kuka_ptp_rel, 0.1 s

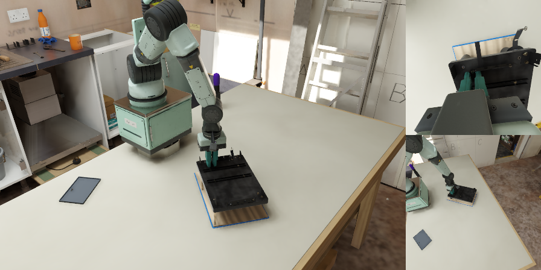R joints 25 46 25 127 -48 21 -104, 352 -48 91, -7 3 -100, 59 81 -1, 12. Camera 1074 -875 838, -59 64 -50, 75 66 -3

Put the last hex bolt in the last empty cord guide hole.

PTP_REL {A1 0.47, A2 -0.44, A3 0.60, A4 0.11, A5 0.40, A6 0.50, A7 -0.35}
